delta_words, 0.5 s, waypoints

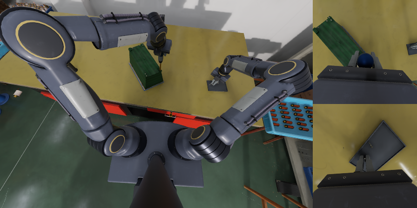R 449 694 473, 1 100 0, 67 0 -75, 6. L 28 433 499, 15 87 47, 95 0 -30, 35. Base. Camera 1469, 0 92 39, 100 0 0

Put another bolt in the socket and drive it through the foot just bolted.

R right 5 near 6 tipaway 0 open 15 L down 7 tipaway 0 close 35
